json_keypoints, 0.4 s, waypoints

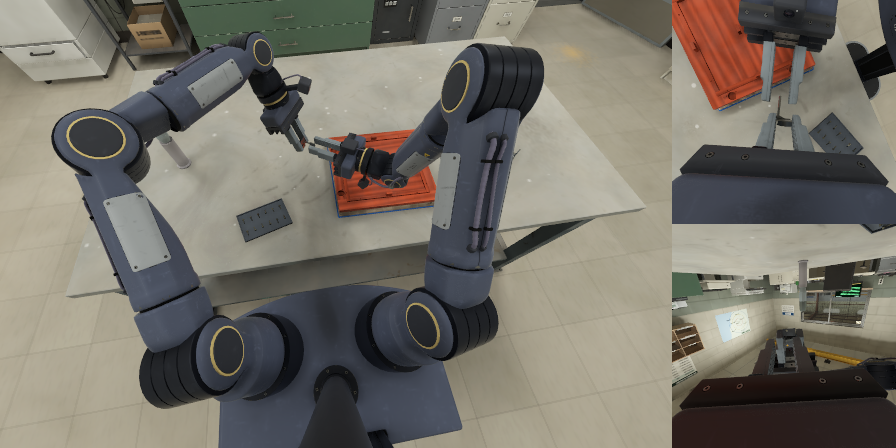R 533 -36 179, 53 85 -1, -85 53 -3, 25. L 545 3 183, -18 -31 -93, -86 50 0, 21. Base. Camera 36 -10 689, 45 -7 -89, -16 -99 0
{"right": {"points": [469.4, -137.9, 180.6, 551.6, -47.6, 179.8, 513.5, -24.1, 178.6]}, "left": {"points": [566.8, 40.8, 294.9, 527.1, 13.5, 183.1, 563.0, -7.3, 183.1]}, "base": [0.0, 0.0, 0.000]}

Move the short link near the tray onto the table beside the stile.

{"right": {"points": [471.6, -134.0, 180.5, 543.6, -37.5, 179.5, 526.6, -26.9, 179.0]}, "left": {"points": [566.7, 41.7, 294.5, 536.3, 9.1, 182.6, 553.7, -1.0, 182.6]}}
